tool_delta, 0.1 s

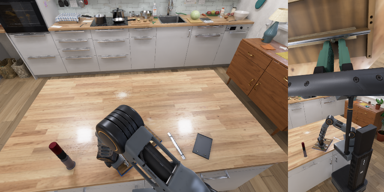R -141 805 327, 17 97 16, 66 0 -75, 13. Base. Camera 829, 0 68 73, 100 0 0

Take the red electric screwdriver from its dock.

R500500493 B500500500
